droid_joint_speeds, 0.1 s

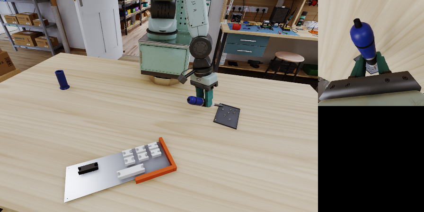R joints -14 45 22 126 -60 4 -50, 321 226 854, 3 24 -97, -67 -72 -20, 32. Camera 897 160 1247, -77 -16 -61, -23 97 3

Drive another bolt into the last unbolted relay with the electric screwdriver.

[-0.25, 0.21, -0.62, 0.06, 0.07, -0.92, -0.19, 1.00]
